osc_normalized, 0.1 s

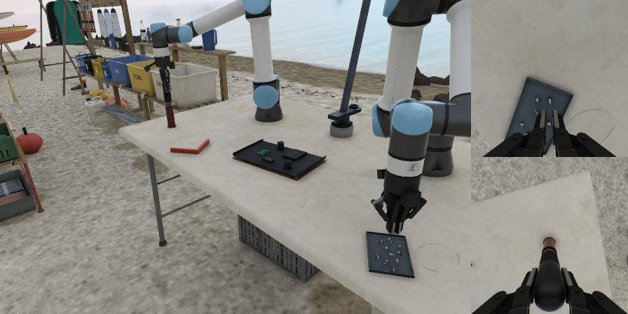R 499 -694 214, 0 0 -100, -26 -97 0, 36. L 544 561 64, 0 0 -100, -84 54 0, 8. Camera 1263 898 590, -54 -73 -41, -79 61 -6

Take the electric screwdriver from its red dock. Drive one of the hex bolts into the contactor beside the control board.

[0.000, 0.000, 0.000, 0.000, 0.000, 0.000, 0.52, 0.005, -0.009, 0.003, 0.000, 0.000, -0.104, 0.78]
